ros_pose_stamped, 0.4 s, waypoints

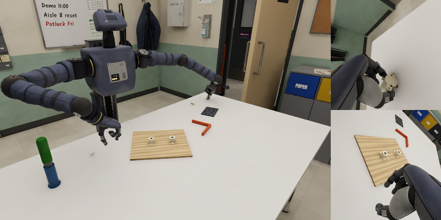R 471 -271 143, 0 0 -100, -1 100 0, 24, tips 15 19 124, 15 74 125, 6 43 74, -10 40 66, -21 39 60. L 264 760 21, -31 -21 -93, 55 -83 1, 13, tips 15 -27 124, 16 -67 125, 7 -44 69, -10 -40 60, -21 -40 55. Camera 1186 -616 624, -66 63 -41, 69 73 0
right_pose: {position: {x: 0.4715, y: -0.2711, z: 0.1430}, orientation: {x: -0.004, y: 1.000, z: -0.001, w: 0.001}}
right_gripper: {position: 0.0242}
right_thumb: {thumb_x: 0.0147, thumb_y: 0.0195, thumb_z: 0.1241}
right_index: {index_x: 0.0149, index_y: 0.0742, index_z: 0.1248}
right_middle: {middle_x: 0.0065, middle_y: 0.0432, middle_z: 0.0742}
right_ring: {ring_x: -0.0100, ring_y: 0.0405, ring_z: 0.0662}
right_little: {little_x: -0.0214, little_y: 0.0388, little_z: 0.0598}
left_pose: {position: {x: 0.2637, y: 0.7595, z: 0.0211}, orientation: {x: 0.940, y: 0.281, z: -0.183, w: 0.059}}
left_gripper: {position: 0.0131}
left_thumb: {thumb_x: 0.0151, thumb_y: -0.0275, thumb_z: 0.1240}
left_index: {index_x: 0.0155, index_y: -0.0670, index_z: 0.1250}
left_middle: {middle_x: 0.0066, middle_y: -0.0440, middle_z: 0.0688}
left_ring: {ring_x: -0.0095, ring_y: -0.0398, ring_z: 0.0604}
left_little: {little_x: -0.0209, little_y: -0.0396, little_z: 0.0551}

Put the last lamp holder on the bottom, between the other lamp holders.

right_pose: {position: {x: 0.4714, y: -0.2712, z: 0.1431}, orientation: {x: -0.004, y: 1.000, z: -0.001, w: 0.001}}
right_gripper: {position: 0.0245}
right_thumb: {thumb_x: 0.0148, thumb_y: 0.0193, thumb_z: 0.1241}
right_index: {index_x: 0.0149, index_y: 0.0738, index_z: 0.1248}
right_middle: {middle_x: 0.0065, middle_y: 0.0433, middle_z: 0.0744}
right_ring: {ring_x: -0.0101, ring_y: 0.0406, ring_z: 0.0656}
right_little: {little_x: -0.0212, little_y: 0.0388, little_z: 0.0599}
left_pose: {position: {x: 0.2637, y: 0.7596, z: 0.0271}, orientation: {x: 0.940, y: 0.281, z: -0.182, w: 0.059}}
left_gripper: {position: 0.0000}
left_thumb: {thumb_x: 0.0161, thumb_y: -0.0394, thumb_z: 0.1210}
left_index: {index_x: 0.0169, index_y: -0.0555, index_z: 0.1219}
left_middle: {middle_x: 0.0067, middle_y: -0.0441, middle_z: 0.0638}
left_ring: {ring_x: -0.0095, ring_y: -0.0407, ring_z: 0.0570}
left_little: {little_x: -0.0211, little_y: -0.0407, little_z: 0.0516}
